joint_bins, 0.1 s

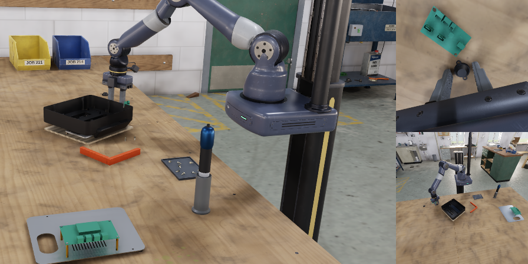R joints 47 71 57 3 52 -88, 462 -425 15, 3 2 -100, -63 77 -1, 38. Torso joints 528. Base. Camera 1028 1602 664, -39 -86 -33, -92 39 8

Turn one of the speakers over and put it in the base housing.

128 127 128 128 129 128 89 128 128 128 128
